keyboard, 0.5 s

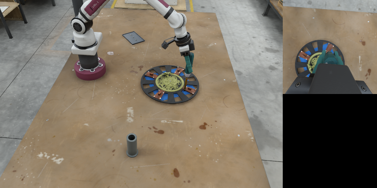R 232 651 864, 34 94 -5, -13 0 -99, 28. Camera 1563, 0 69 72, 100 0 0

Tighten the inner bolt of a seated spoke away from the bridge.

> r2 x28
